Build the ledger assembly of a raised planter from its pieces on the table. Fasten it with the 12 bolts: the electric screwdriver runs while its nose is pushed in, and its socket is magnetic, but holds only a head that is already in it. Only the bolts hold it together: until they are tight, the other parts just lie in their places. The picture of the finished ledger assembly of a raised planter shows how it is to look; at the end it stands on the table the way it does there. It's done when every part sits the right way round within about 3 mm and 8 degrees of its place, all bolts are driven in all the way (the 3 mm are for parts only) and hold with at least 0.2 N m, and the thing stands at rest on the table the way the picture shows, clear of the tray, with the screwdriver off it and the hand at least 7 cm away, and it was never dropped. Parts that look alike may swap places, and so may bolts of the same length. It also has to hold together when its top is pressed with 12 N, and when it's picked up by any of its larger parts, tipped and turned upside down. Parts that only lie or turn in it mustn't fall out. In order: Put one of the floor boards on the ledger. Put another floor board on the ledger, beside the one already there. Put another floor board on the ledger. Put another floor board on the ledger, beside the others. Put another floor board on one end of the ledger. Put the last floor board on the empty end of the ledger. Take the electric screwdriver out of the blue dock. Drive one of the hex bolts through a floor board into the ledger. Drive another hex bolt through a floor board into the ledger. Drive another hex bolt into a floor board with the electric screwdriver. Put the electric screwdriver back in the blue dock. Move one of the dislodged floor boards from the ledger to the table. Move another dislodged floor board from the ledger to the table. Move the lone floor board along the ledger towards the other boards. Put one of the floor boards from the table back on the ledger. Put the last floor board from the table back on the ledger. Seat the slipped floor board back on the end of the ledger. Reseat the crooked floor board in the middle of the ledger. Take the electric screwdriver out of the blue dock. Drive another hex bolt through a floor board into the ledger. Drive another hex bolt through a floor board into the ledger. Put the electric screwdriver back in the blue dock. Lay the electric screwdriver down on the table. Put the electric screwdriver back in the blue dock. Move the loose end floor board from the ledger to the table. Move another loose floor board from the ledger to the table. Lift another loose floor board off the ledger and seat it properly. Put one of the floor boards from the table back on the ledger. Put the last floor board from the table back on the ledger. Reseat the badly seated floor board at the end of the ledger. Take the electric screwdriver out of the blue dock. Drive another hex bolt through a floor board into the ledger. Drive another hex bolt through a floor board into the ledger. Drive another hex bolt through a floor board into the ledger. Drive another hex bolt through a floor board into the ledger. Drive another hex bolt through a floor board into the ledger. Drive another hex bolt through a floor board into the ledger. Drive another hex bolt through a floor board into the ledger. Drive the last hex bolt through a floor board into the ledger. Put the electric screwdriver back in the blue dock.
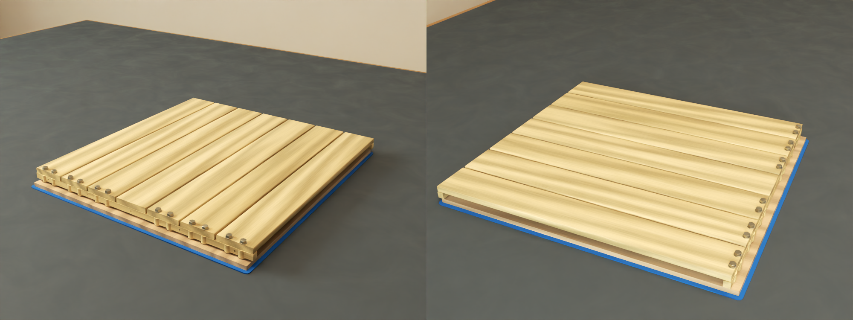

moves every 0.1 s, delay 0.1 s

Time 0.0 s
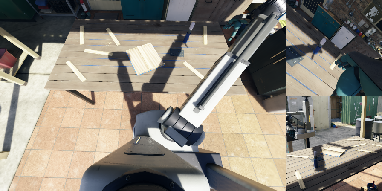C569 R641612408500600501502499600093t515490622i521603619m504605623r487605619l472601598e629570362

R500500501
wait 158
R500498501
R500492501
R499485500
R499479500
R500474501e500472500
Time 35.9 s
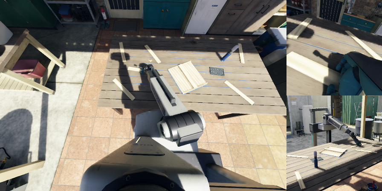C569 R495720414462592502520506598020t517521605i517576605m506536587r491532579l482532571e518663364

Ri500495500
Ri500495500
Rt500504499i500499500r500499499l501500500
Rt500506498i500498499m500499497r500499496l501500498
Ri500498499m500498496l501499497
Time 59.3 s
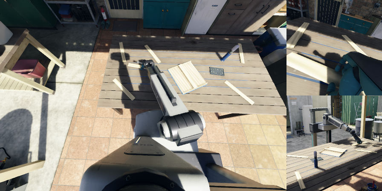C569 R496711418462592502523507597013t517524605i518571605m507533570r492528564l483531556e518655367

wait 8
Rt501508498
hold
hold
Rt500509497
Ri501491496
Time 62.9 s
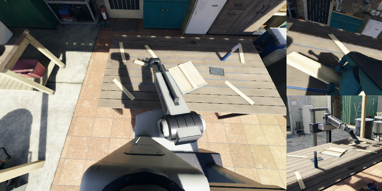C569 R521706421462592507539509592013t518523605i518570605m507533570r492528564l483531556e532651367

R552499506500510500500t499509497
R551500505499510500500
R551500504499510499500
R553499503499510499500t500509497
R554499503499511500500
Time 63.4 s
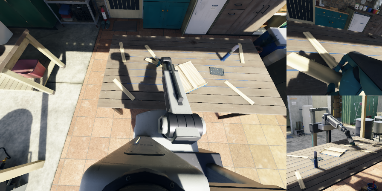C569 R546706423463592513553510584013t517523605i518570605m507533570r492528564l483531556e550650368

R554498503500510500500
R553497503500510500500
R552499501499510500500
R552501499499510499500
R553501496500509499500
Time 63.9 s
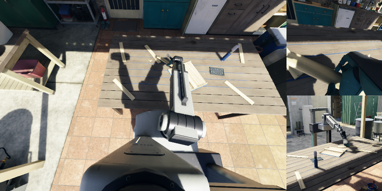C569 R574705424465592519568511573013t517523605i518570605m507533570r492528564l483531556e570649369

R554501494500509500500
R552501494499510500500
R551500495499510500500
R550500495499510500500
R551500494499510499500
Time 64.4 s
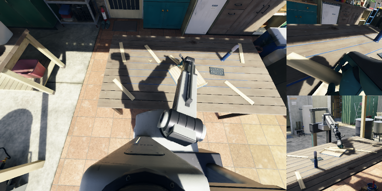C569 R605705420468592524581513558013t517523605i518570605m507533570r492528564l483531556e589650368

R550499493500509499500
R548499493500509500500
R550501491499510500500t501509497
R552503490499510500500
R549504489500509500500
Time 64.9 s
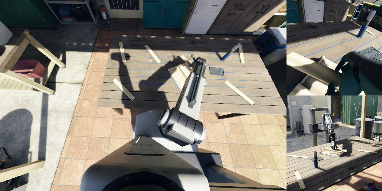C569 R630705416472592528588514545013t517523605i518570605m507533570r492528564l483531556e608650366

R544504489500509500500
R539506489499507499500
R533508490499505499500
R525509492
R517508494500502500500
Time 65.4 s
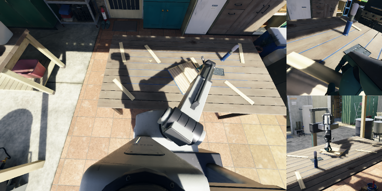C569 R651709409475592531593514535013t517523605i518570605m507533570r492528564l483531556e623653363

R508505497
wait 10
Rt500509497
hold
hold
hold
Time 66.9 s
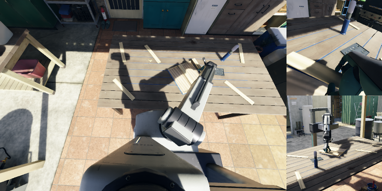C569 R652710409475592531593514534013t517523605i518570605m507533570r492528564l483531556e624654362

hold
R500501501499500502500
R500503501497499508500
R500504502494499514500
R500504502493499516500
R500504502493498517500
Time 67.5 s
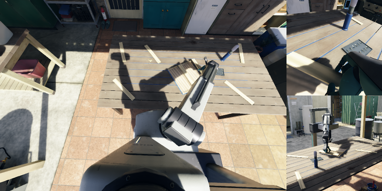C569 R651712409462589526590529533013t517523605i518570605m507533570r492528564l483531556e632653366

R501505501493498517500
R501506501493499517500
R501505502493499517500
R502505503493499517500
R502506502493499517500
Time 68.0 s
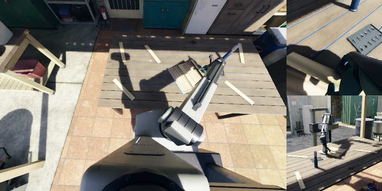C569 R651714409433573513573562529013t517523605i518570605m507533570r492528564l483531556e648655374

R501506502494499515500
R499505501497499509500
R498504500
hold
R497503500500499499500t501506498i501494497
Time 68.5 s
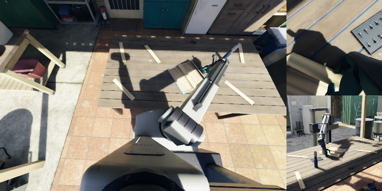C569 R650716409423564509564572527013t517523605i518570605m507533570r492528564l483531556e654658377

R496502500500498494500t500501500i500498500
R495501499501497490500t500499500i500501500r500500499
R495499499501497488500r500500499
R496499499501497487500t500498500i500501500r499500500
R497499499502498486500i500501500r499500500
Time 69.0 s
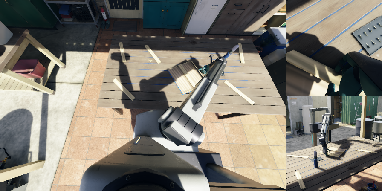C569 R649716408436576507574560531015t517522605i518572605m507533570r492528564l483531556e645656375

R498500499502498485500t499496502i499504500r501500500
R498501498502498485500t499495502i499508500m500501507r500500503l500500504
R498501498501498486500t499496501i498508499m500501511r500502506l500500506
R498501499501498486500i499504500m500502511r499501509l500500509
R499502499502498486500m500502509r499501505l500499507
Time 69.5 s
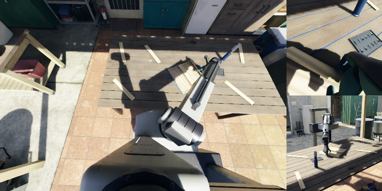C569 R649717408456589507585539535025t516517607i516580605m507533578r492529569l483531561e632655372

R500502500504499487500i500499500m500502506r500501503l500501507
R500502501505500487500t500501500i500499500m500502504r500501503l500501506
R501502501505501488500r500501503l500502504
R502503501504500489500m500501502r499501503
R503503502503500492500l500501502
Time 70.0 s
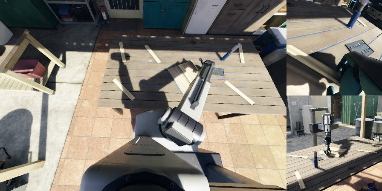C569 R651718408480597514591514538025t516517607i516579605m507536586r491531577l482532569e622659368

R505502503502500495500r500500501
R506501503501500499500
R506499503499500502500
R506497503497500506500
R506495502496500509500
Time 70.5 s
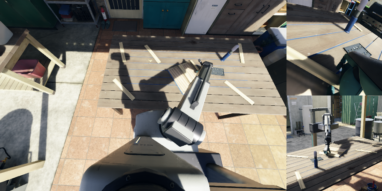C569 R654718409479597514591514538025t516518607i516579605m507537587r491531578l482532570e625659369

R506495503496500508500
R507495504497500506500
R508496504499500504500
R510497505
R512499505
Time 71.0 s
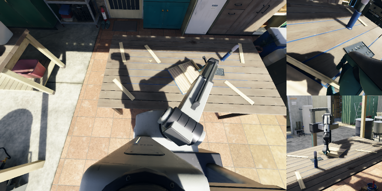C569 R657716410470595511589524538025t516518607i516579605m507537587r491531578l482532570e633655373

R515500506500500499500
R516500507501500497500
R512500506503500496500
R502498502508501496500
R494497499512502496500
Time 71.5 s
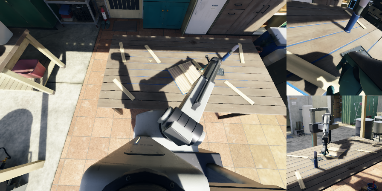C569 R664716413474595514590519538025t516518607i516579605m507537587r491531578l482532570e637656373

R490496498514502496500
R491496498513502496500
hold
R499499500502500499500
hold
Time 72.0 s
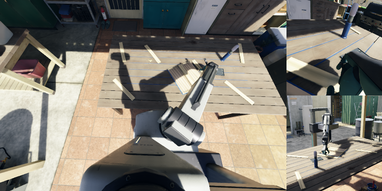C569 R661714413480593532592507538025t516518607i516579605m507537587r491531578l482532570e631659365

hold
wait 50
R499502501
R499506501500499501500
R499509502500497502500
R499510502499497502500
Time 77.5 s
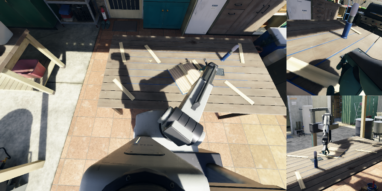C569 R660715413479592532592507539025t516518607i516579605m507537587r491531578l482532570e632661365

R498510502499497501500
R499508501
R500506500
R500505500
R500504501
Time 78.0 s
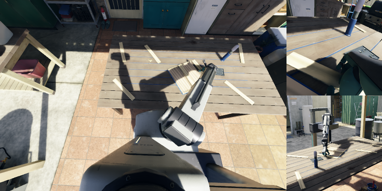C569 R660720413476592531590509543025t516518607i516579605m507537587r491531578l482532570e632664366

R500502501
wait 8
Rt501503498i501497500
R500502501t501504498i501495501
Rt501504498
R499503500t501504499i500495501
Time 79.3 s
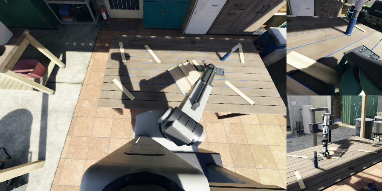C569 R660720414477592531590509543020t517521605i517576605m507537587r491531578l482532570e633664366

Rt501504499i500495500
R499504500t500501500i500495500
Rt500502499i500498499m500500499r500500499
Rt500505499i500495499m500499497r500499496l501500498
Rt500509498i501493498m500498496l502499496
Ri501492498m500498496r500499496
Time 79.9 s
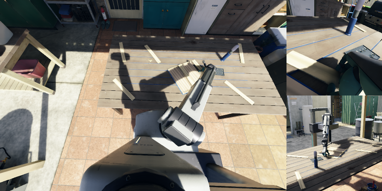C569 R660721414477592531590508543016t517523605i518572604m507535584r492531576l482532568e633665366

Rt500509497i501492498m500498496r500499496l502499496
Rm500498496r500499496l501499496
R499501501m500499496r500499496l501499496
R500497501m500499496r500499496l501499496
R500493500m500499496r500499496l501500496
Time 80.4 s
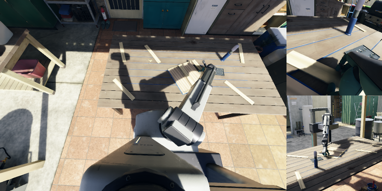C569 R660720414477592531590509543014t517524604i518571604m507533578r492529571l483530562e633664366

R500492500t501509497i501492498m500499496r500499496
R500489500m500499496r500499496l500500498
R500486501i501491497m500499496r500500496l500501498
R500485501m500500496r500500496
R501485502t500509497
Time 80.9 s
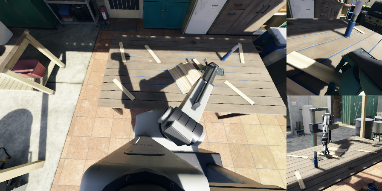C569 R660713413477592530590509543013t518524604i517572605m507532572r492528565l483531557e632658365

R501489501m500501498r500500497
R500495501
Rm500500499
hold
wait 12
R499498500
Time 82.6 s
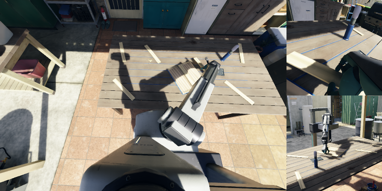C569 R660711414476592531590509543013t517524604i517572605m507532570r492528564l483531557e633656366

R494492498500500501500
R488487495
R479488491500501501500
R470492488500501502500
R462495486500501503500
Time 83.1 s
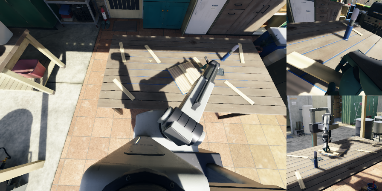C569 R651706410475592531590511542013t517524604i517572605m507532570r492528564l483531557e625651361

R459497484500501503500
R458501482500501503500
R461506482500501503500
R468509485
R474512489500500502500
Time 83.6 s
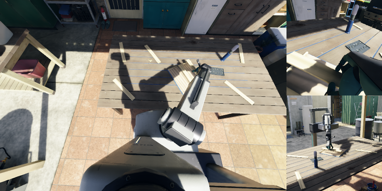C569 R630707401472590532591514540013t517524604i517572605m507532570r492528564l483531557e607651351

R484513493
R491512497500500501500
R496507500
hold
Ri502490496
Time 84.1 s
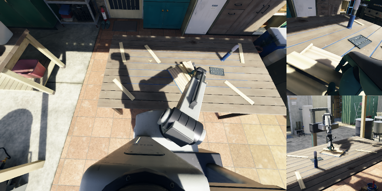C569 R625712399470590533591515540013t517524604i517572605m507532570r492528564l483531557e603655349

hold
hold
Rt499509497
hold
hold
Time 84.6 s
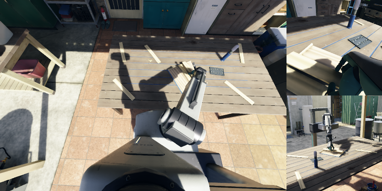C569 R625712399470590533590515540013t516524604i518572605m507532570r492528564l483531557e603655349

hold
Rt501509497
hold
hold
hold
hold
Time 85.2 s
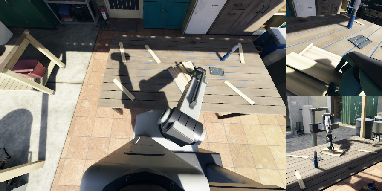C569 R625712399470590533590515540013t516524604i518572605m507532570r492528564l483531557e603655349

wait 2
R500501500
R501503500498501499500
R501504501
R500504501498501499500
R500505501498500499500
R500505501
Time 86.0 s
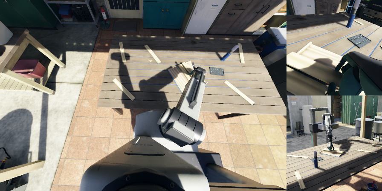C569 R626714399472591530591515538013t516524604i518572605m507532570r492528564l483531557e602656351

R500504501
R500503501
R500503501
hold
hold
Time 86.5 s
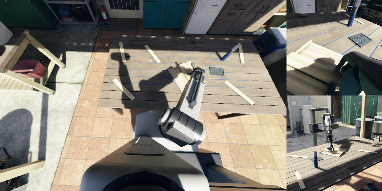C569 R626716399472591530591515538013t517524604i518572605m507532570r492528564l483531557e602657351

Rt501509497
hold
hold
hold
hold
hold
hold
hold
hold
hold
Ri501491496
Rt502509497
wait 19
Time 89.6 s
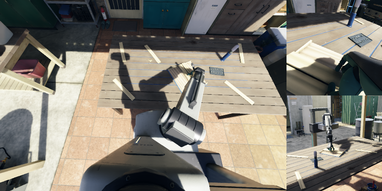C569 R626716399472591530591515539013t517524604i518571605m507532570r492528564l483531557e602657351

R500499500
R500498500500501500500
hold
R500500500499501500500t500509497
R500500500499502500500
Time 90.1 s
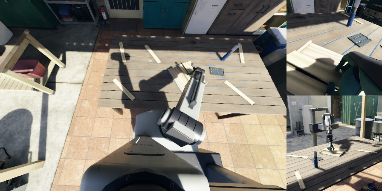C569 R626715398473591530591515537013t518524604i517571605m507532570r492528564l483531557e602657351

R500501500
R500502500
R501502501
R501501501
hold
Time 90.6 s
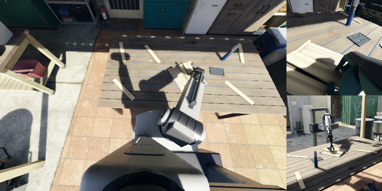C569 R626716398473591530592515536013t518524604i517571605m507532570r492528564l483531557e602657351

R500501500
Rt499509497
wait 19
R500500501
R499499501
R499499502500499500500t499509497
R500499502500498500500
R500499502500497500500
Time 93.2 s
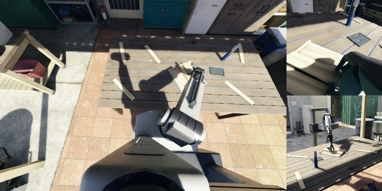C569 R626715399473591530592515537013t517524604i517571605m507532570r492528564l483531557e602657351

R500500502
R500502501500499500500
R499503501
hold
R500501501
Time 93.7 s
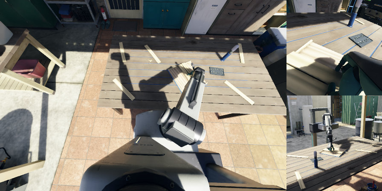C569 R625716399472591529591515539013t517524605i517571605m507532570r492528564l483531557e602657351

hold
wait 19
R500500501i501491497
R500498500
hold
hold
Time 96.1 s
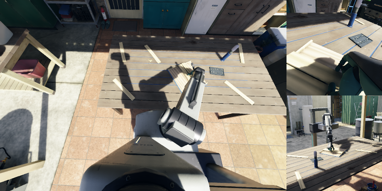C569 R625715399472591529591515539013t517524605i517572605m507532570r492528564l483531557e602657351

hold
R500500500500501500500
hold
R500501500
R500502500
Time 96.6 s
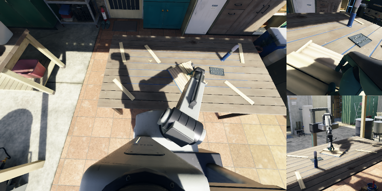C569 R625715399472591529591515538013t516524605i517572605m507532570r492528564l483531557e602657351

R500502500
hold
hold
hold
hold
hold
hold
hold
Rt501509497
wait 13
R500501501t500507498i501493498
Rt500503499i500497499r500500499
Rt500499500i500501500r500500499
Rr499500500
Rt500499500i500502500r499500500
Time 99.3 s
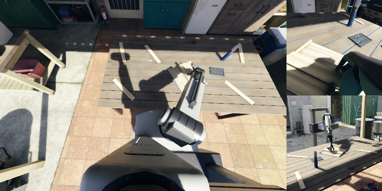C569 R625716398472591529591515539013t517524605i517572605m507532570r492528564l483531557e602657351

Rt500498500i500502500m500500501r500500501l500500501
Rt499497501i499504500
Rt499495502i499505500m500501506r500500503l500500502
Rm500502510r500501508l500500508
Rm500502511r499502509l500500509
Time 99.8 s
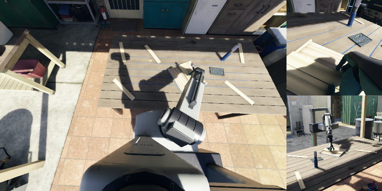C569 R625716398472591529591515538021t516519606i516577605m507533575r492528568l483531560e602657351

Rt500499500m500503510r499502508l499501509
Rr500501503l499500503
Rm499502504r500501503l500501503
R500497500l500501503
R500493500r500501502
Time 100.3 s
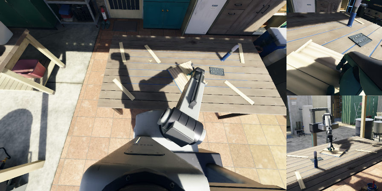C569 R625715398472591529591515538024t516518606i516578605m506536586r491531577l482532569e602657351

R500488500m500500501
R500485501
R500490501
hold
hold
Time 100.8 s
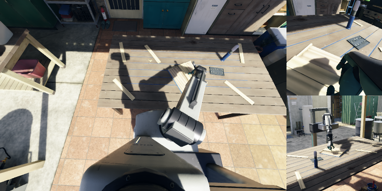C569 R625710398472591529591515538024t516518606i516578605m506536587r492531578l482532570e602652351

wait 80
R500500501
R495495506499499499500
R488490512497496498500
R479491519494493496500
R473494526491491494500
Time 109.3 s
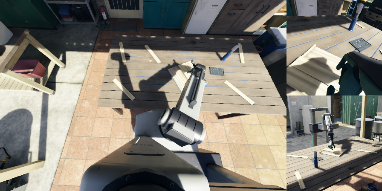C569 R619707404475594522589514544024t516518606i516578605m506536587r492531578l482532570e598649356

R467495531490489493500
R464497533489488492500
R462499532489488491500
R459501532489488491500
R457502531490487490500
